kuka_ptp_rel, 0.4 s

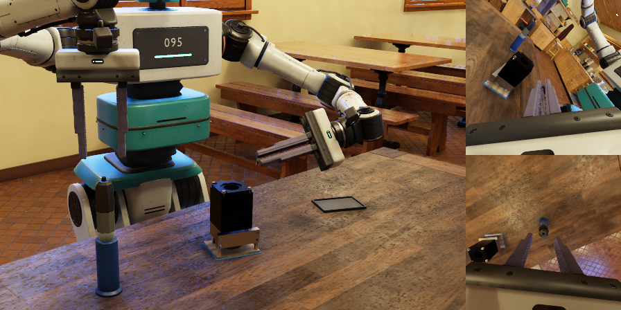R joints 108 50 -91 80 -81 105 -124, 512 -331 1025, 0 0 -100, -42 -91 0, 52. L joints 54 45 -61 83 -38 76 -34, 432 67 929, -29 -93 -24, -61 -1 79, 8. Torso joints 314. Base. Camera 1441 -697 1311, -79 54 -29, 56 83 2

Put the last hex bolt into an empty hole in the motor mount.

R: PTP_REL {A1 0.22, A2 -0.13, A3 0.06, A4 -0.23, A5 0.09, A6 0.26, A7 -0.06}
L: PTP_REL {A1 -10.01, A2 -2.49, A3 9.57, A4 6.68, A5 -0.94, A6 -11.89, A7 -27.23}
L: GRIP(0.4)
SET_torso({t1 -2.3})
